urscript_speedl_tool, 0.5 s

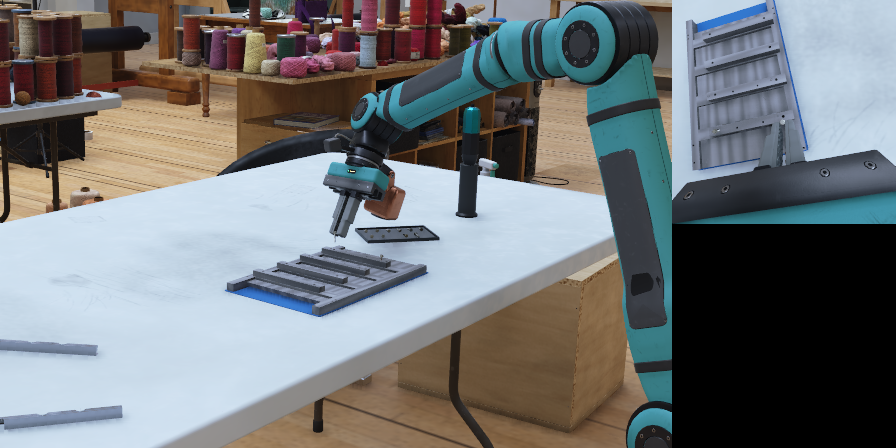R 19 516 1965, -31 86 -42, -80 1 60, 6. Base. Camera 572, 1 25 97, 100 -2 0

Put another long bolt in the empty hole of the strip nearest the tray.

speedl(in_tool([0.003, 0.001, 0.005, 0.00, 0.01, 0.00]), a=5)
rq_move(255)
set_base([0.000, 0.000, 0.000])
